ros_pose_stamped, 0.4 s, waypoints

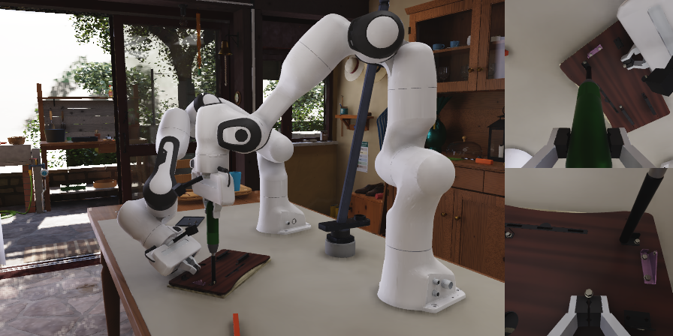R 508 -10 30, -59 59 -55, 71 71 1, 2. L 481 80 215, 3 0 -100, 6 -100 0, 33. Camera 863 1145 487, -42 -90 -14, -90 43 -1
right_pose: {position: {x: 0.5077, y: -0.0099, z: 0.0304}, orientation: {x: -0.334, y: -0.814, z: -0.186, w: 0.438}}
right_gripper: {position: 0.0017}
left_pose: {position: {x: 0.4806, y: 0.0799, z: 0.2153}, orientation: {x: 0.999, y: 0.032, z: 0.013, w: 0.000}}
left_gripper: {position: 0.0328}

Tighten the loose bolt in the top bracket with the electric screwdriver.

right_pose: {position: {x: 0.5074, y: -0.0102, z: 0.0265}, orientation: {x: -0.335, y: -0.814, z: -0.186, w: 0.437}}
right_gripper: {position: 0.0000}
left_pose: {position: {x: 0.4801, y: 0.0803, z: 0.2113}, orientation: {x: 0.999, y: 0.032, z: 0.010, w: 0.000}}
left_gripper: {position: 0.0000}
